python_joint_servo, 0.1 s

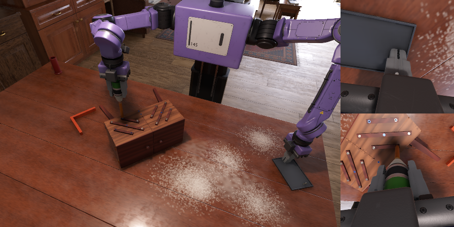R joints 88 44 106 90 -44 -132 78, 550 -220 290, 2 0 -100, 26 -96 1, 37. L joints 138 53 -15 107 -55 -29 -40, 369 473 15, 2 -2 -100, -84 -55 0, 2. Torso joints 756. Base. Camera 1066 182 785, -68 -25 -69, -38 93 3
right.servo_j([1.536, 0.771, 1.859, 1.565, -0.769, -2.299, 1.361])
right.gripper.move(0.037)
left.servo_j([2.416, 0.933, -0.264, 1.871, -0.956, -0.514, -0.702])
left.gripper.move(0.002)
torso.move(0.756)
base.move(0.000, 0.000, 0.000)

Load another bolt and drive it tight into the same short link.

right.servo_j([1.537, 0.770, 1.857, 1.559, -0.767, -2.301, 1.358])
right.gripper.move(0.027)
left.servo_j([2.416, 0.933, -0.265, 1.872, -0.958, -0.513, -0.702])
left.gripper.move(0.000)
